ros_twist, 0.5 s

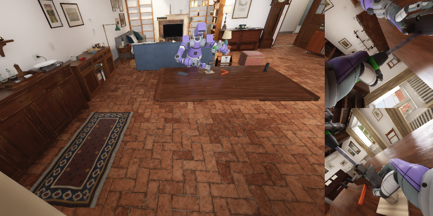R 531 144 854, -20 95 -26, 98 20 0, 30, tips 15 24 124, 21 69 125, 4 69 125, -13 69 122. L 603 172 1061, 99 -2 -13, 3 99 10, 0, tips 14 -39 123, 18 -47 124, 7 -40 76, -10 -39 73. Base. Camera 2536 -363 1571, -80 -9 -59, -7 100 -5

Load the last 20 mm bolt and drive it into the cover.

right_twist: {linear: {x: 0.000, y: 0.000, z: 0.000}, angular: {x: 0.00, y: 0.00, z: 0.00}}
right_gripper: {position: 0.015}
right_thumb: {thumb_x: 0.000, thumb_y: 0.000, thumb_z: 0.000}
right_index: {index_x: 0.000, index_y: 0.000, index_z: 0.000}
right_middle: {middle_x: 0.000, middle_y: 0.000, middle_z: 0.000}
right_ring: {ring_x: 0.000, ring_y: 0.000, ring_z: 0.000}
left_twist: {linear: {x: -0.001, y: 0.000, z: -0.002}, angular: {x: 0.00, y: 0.00, z: 0.00}}
left_gripper: {position: 0.000}
left_thumb: {thumb_x: 0.000, thumb_y: 0.000, thumb_z: 0.000}
left_index: {index_x: 0.000, index_y: 0.000, index_z: 0.000}
left_middle: {middle_x: 0.000, middle_y: 0.000, middle_z: 0.000}
left_ring: {ring_x: 0.000, ring_y: 0.000, ring_z: 0.000}
cmd_vel: {linear: {x: 0.000, y: 0.000}, angular: {z: 0.000}}
